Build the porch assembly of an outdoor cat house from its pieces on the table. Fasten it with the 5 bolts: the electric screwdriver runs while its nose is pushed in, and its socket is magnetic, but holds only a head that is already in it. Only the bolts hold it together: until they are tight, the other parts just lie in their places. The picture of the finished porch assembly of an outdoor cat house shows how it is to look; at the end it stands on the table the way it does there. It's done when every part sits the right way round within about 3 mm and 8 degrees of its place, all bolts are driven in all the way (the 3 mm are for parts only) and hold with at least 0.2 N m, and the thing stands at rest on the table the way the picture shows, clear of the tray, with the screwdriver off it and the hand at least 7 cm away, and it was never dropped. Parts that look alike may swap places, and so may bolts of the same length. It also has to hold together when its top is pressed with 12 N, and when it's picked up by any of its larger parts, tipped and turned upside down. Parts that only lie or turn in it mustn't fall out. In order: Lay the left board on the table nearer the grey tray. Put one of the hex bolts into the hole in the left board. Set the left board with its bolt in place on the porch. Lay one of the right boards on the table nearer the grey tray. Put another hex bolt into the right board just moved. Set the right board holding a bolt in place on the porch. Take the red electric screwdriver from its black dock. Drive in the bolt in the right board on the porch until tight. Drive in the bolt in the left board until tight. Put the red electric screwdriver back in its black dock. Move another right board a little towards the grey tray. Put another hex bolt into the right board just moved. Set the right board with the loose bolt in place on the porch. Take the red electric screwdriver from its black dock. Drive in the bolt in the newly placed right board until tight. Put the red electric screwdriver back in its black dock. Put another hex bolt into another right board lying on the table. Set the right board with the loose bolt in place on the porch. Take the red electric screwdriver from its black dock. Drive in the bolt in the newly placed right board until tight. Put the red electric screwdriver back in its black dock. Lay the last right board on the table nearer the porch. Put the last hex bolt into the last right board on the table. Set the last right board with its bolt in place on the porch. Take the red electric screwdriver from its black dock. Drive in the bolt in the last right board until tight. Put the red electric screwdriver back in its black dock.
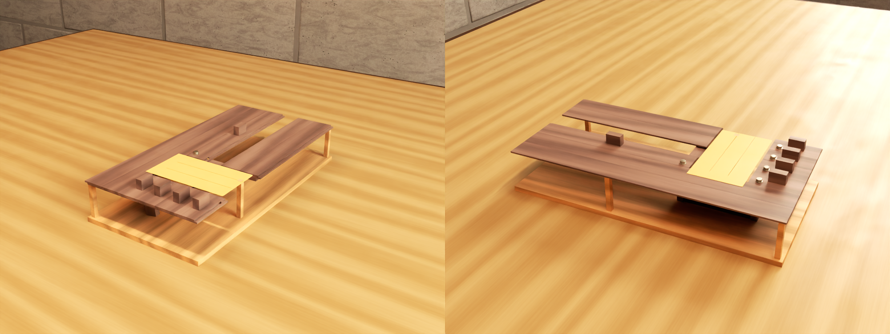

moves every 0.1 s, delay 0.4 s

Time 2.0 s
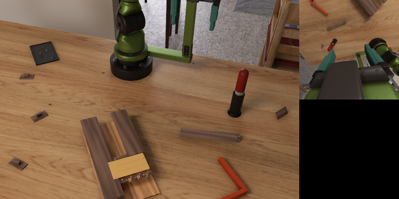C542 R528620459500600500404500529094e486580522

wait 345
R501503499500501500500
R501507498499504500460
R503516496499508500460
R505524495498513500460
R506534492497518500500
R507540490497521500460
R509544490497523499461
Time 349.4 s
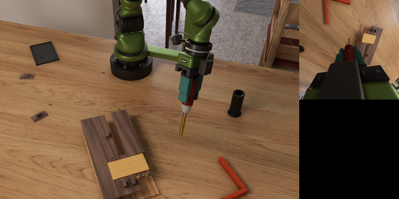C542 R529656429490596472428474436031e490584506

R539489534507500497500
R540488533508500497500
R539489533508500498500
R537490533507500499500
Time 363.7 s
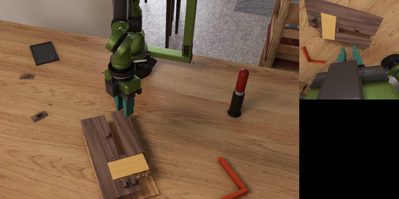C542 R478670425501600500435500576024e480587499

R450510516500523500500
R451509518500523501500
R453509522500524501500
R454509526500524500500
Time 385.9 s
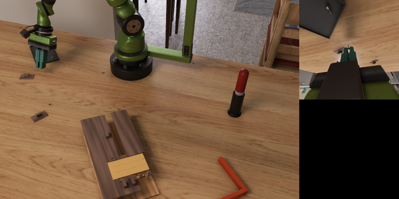C542 R392703517481590462594505465006e446588522

R516494449476488501500
R515497453478489500500e473522486
R512501460481491500500
R509507470487493499500
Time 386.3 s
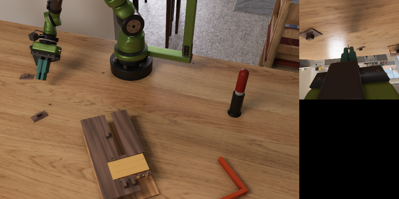C542 R399700494483570431598504480006e442590520

R505510481492496499500
R503510490
R501508496
R501504499500500500500
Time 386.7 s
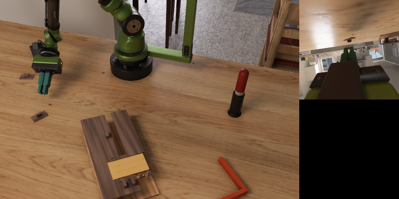C542 R405700474495545411600500495006e429601514

hold
R500500500
hold
hold
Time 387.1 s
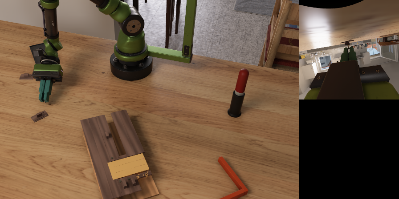C542 R406703472497542409600500496006e426604513

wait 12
R500500499
R500501497
R500501495
R500501495
R499501495
R499501495
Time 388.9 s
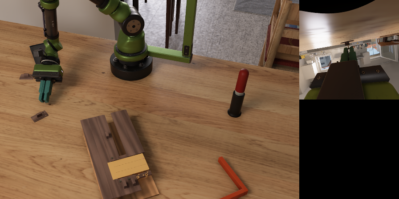C542 R406703471497542409600500496006e426604513

R500501494
R500501494
R500501495
R500501495
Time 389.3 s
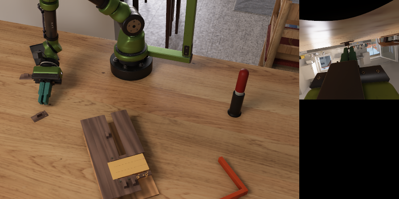C542 R405704469497542409600500496006e426605511

R500501494
R499501494
R499501495
R500501495
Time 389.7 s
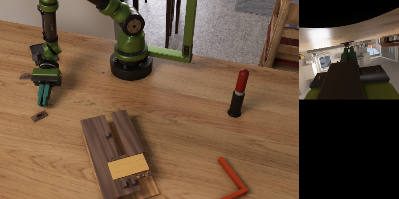C542 R405704467497542409600500496006e426605510

R500501495
R500501495
R500502497
R500502498
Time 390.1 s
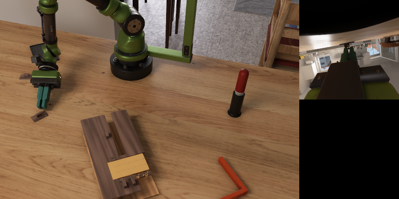C542 R405705464497542409600500496006e426606508

R500502499
R500502500
R500502500
R500503500
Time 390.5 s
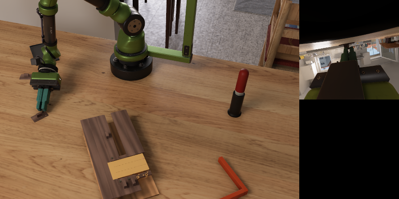C542 R405706462497542409600500496006e426606507

R500500500
hold
hold
hold
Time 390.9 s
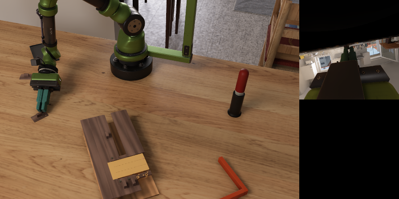C542 R405706462497542409600500496006e426607507

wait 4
R500500499
R500500498
R500501498
hold
hold
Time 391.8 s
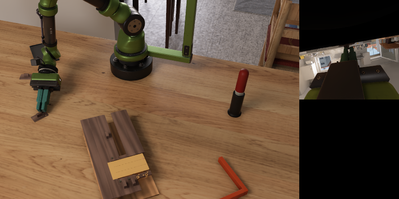C542 R405706462497542409600500496006e426607507

hold
hold
R500500499
R500501499
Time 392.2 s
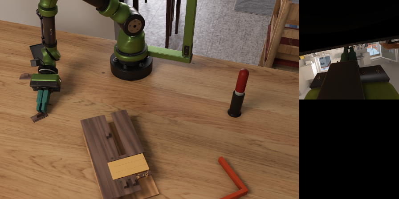C542 R405706462497542409600500496006e426607507

R500501499498500500500
R500500500496500500500
R500500501496500501500
R500500501496500501500
R500500501496500500500
R499500501497500500500
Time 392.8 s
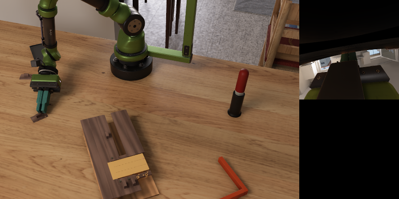C542 R405707461497539408600500496006e424608507

hold
hold
R500500500500500500500
hold
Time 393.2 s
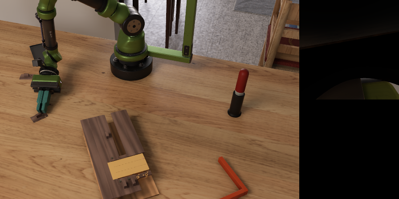C542 R405706462497535406600500496006e422610509

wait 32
R500500500500500500515
R500500500500500500506
hold
hold
hold
hold
hold
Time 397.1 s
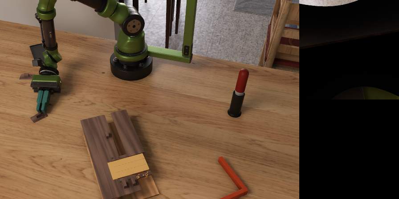C542 R405706462496534406600500496006e422611509

hold
hold
R501498501
R501495501
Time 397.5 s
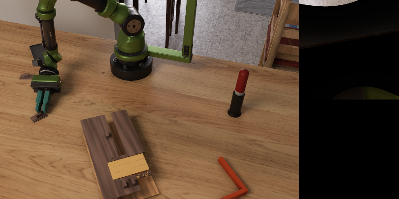C542 R405706462496534406600500496012e422611509

R500493502
R500491502501499500500
R500489503503497501500
R500490502507494504516
R501491500512489506500
R501492499517485508500
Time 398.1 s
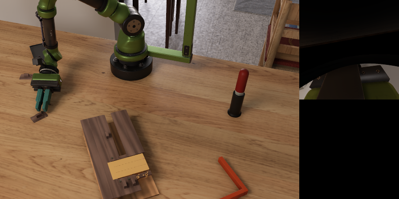C542 R405704462497534406600500496012e424608510

R502493499519481509500
R502494499519479509500
R501494499519477509500
R501495499517476509500
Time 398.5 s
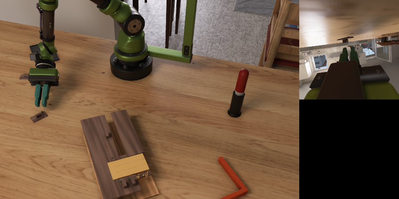C542 R406700463503544410600505506012e430602509

R501496500515475509500
R502498500514473508500
R501499500512472507500
R500499500510472508500
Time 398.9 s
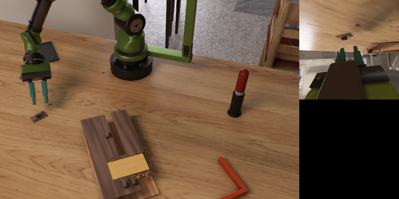C542 R406698463520568430591512539028e440595505

R500499499507471508500
R500499499506471508500
R499499499504471509500
R498499498502472510500
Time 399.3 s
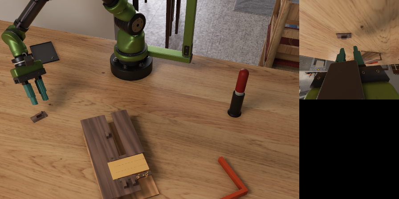C542 R407696463534585460563510577028e444596500

R497500497501472511500
R496501497501471512500
R496502497500471512500
R496504497499472513500
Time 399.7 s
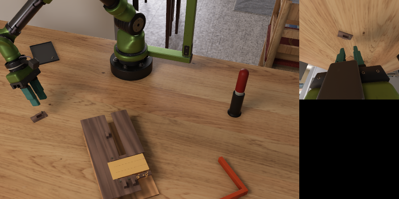C542 R407696462535591480529509595028e444597497

R496507496499472513500
R496509496500473513500
R496510496500476512500
R497511497500482510500
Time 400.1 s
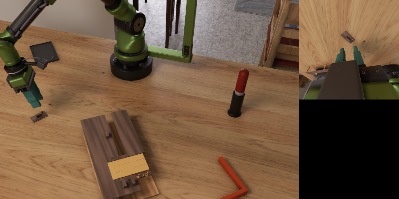C542 R405696461524597494485510598028e447597495

R498512498500488507500
R499511499500493504500
R500508500
R500505500
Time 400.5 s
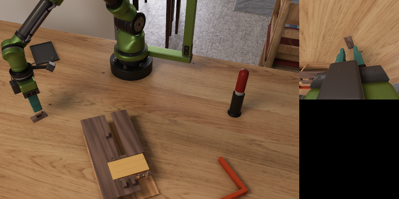C542 R403700459507600500446504584028e450595495

hold
hold
hold
hold
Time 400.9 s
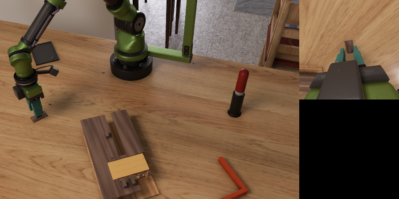C542 R403704459500600500436500577028e450596493

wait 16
R500501500500500500490
R499504500
R499508500
R499510500
R500510500
R500508500
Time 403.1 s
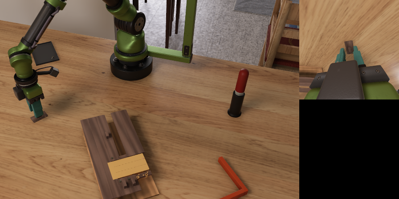C542 R403705459500600500436500577028e450596493

R500506500
hold
hold
R500499500500500500482
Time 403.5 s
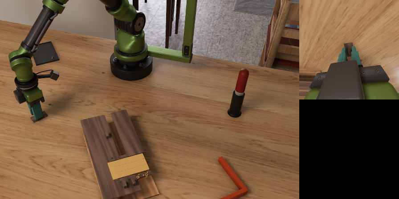C542 R402709459500600500436500577018e449598492

hold
hold
hold
hold
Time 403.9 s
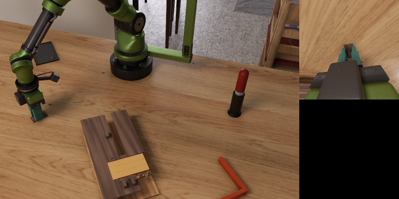C542 R402710459500600500437500577018e448599491

hold
hold
hold
hold
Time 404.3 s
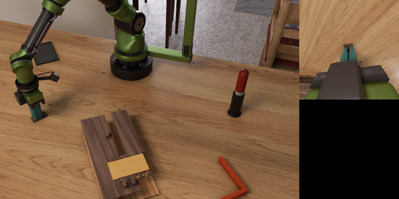C542 R402710459500600500437500577007e448599491

hold
hold
hold
hold
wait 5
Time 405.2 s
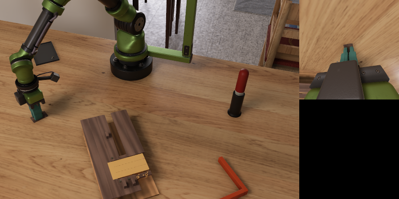C542 R402710459500600500437500577007e448599491

hold
hold
hold
hold
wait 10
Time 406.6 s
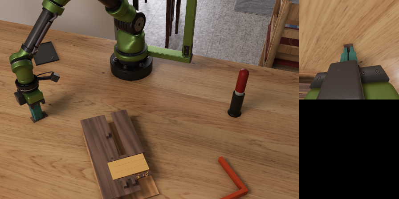C542 R402710459500600500437500577007e448599491

hold
hold
hold
hold
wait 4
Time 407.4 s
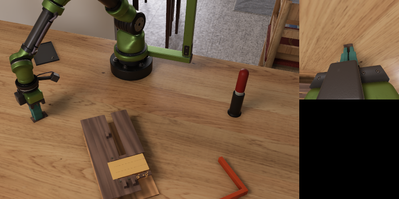C542 R402710459500600500437500577007e448599491

hold
hold
hold
hold
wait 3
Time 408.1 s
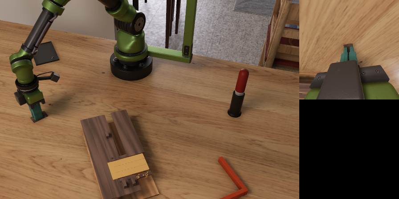C542 R402710459500600500437500577007e448599491

hold
R500498500
R500496500
R500493500
R502490499
R506487495500498500500
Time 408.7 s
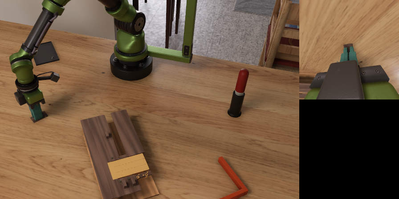C542 R402710459500600500437500577007e448599491

R512485490500495500500
R520485484500492500500
R527485478500489500500
R533485474501487499500
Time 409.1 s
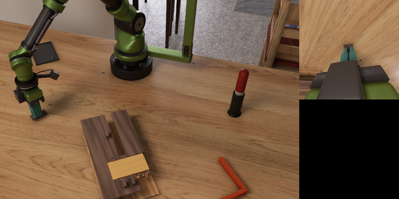C542 R403707459500600500437500577007e449597492

R536485471500486499500
R537487470500486500500
R537488470500486500500
R538490470500486500500
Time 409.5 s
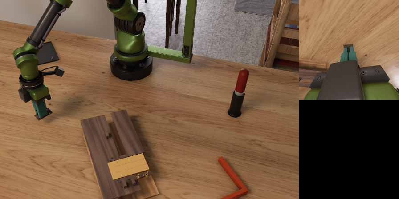C542 R411701452500600500428500570007e455594493

R538492470500485500500
R538493469500485500500
R538493468500485499500
R539494469500485499500
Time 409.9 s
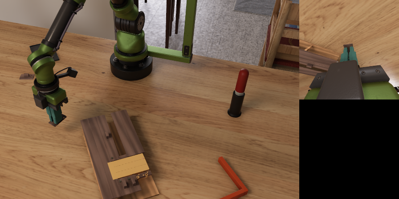C542 R428694438500600501414500551007e463592491

R539495469499485500500
R539494469499485500500
R539494469500485500500
R539495469500485500500
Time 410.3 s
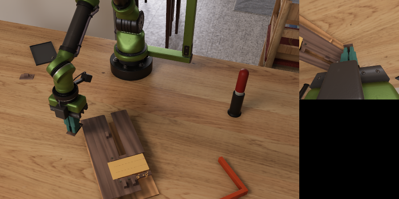C542 R443691426500600501406500533007e467594488

R539497469499485500500
R539499469499485500500
R539500469500484500500
R539502469500484500500
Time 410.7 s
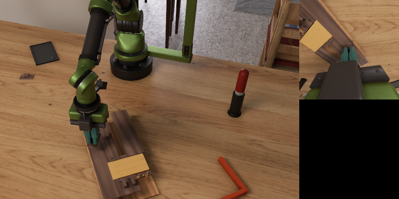C542 R462689412500600501400500508007e473599480

R537504470500486500500
R533506473499488500500
R528509478499489499500
R519512485499492499500
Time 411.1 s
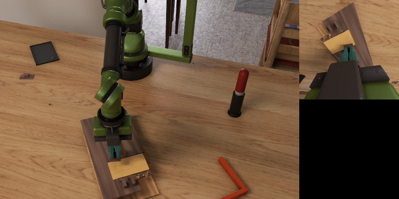C542 R479688398499600501401500485007e479608471

R511512491500496500500
R505510496
R501507499
hold
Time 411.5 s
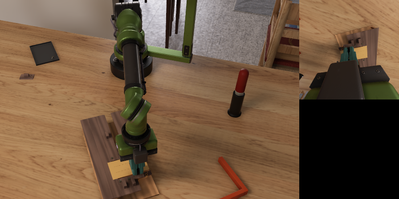C542 R492691389500600501405500469007e483618464

R499501500
hold
hold
hold
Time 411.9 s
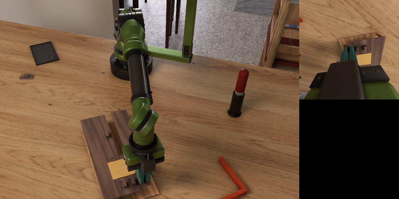C542 R495695386500600500406500465007e485622462

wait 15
R500502500499499500500
R500504500
R499505500
R499505500
R500504500
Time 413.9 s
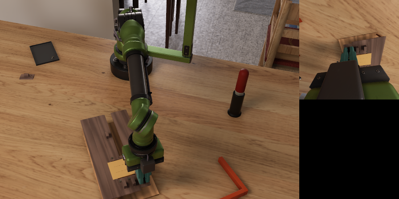C542 R494695386500600500406500465007e485622462

R500504500
R500503500
R500502500
hold
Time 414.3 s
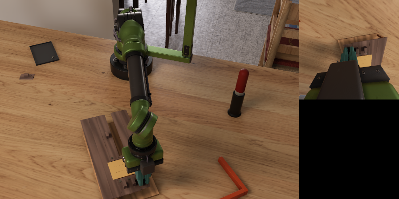C542 R494697386500600500406500465007e485622462

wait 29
R500501500500500500514
R500501500500500500508
hold
hold
hold
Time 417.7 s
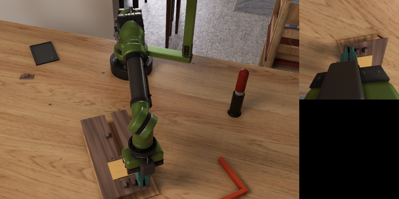C542 R494698386500600500406500465007e485623461

R500498500
R500495500
R500491500
R501488500
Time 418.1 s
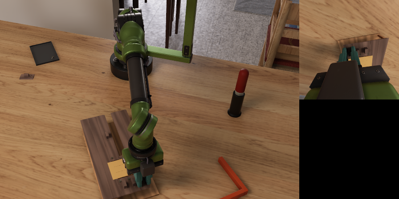C542 R494699386500600500406500465015e485623461

R502485501
R506483506500499500540
R512482513500498500540
R520480520500497500540
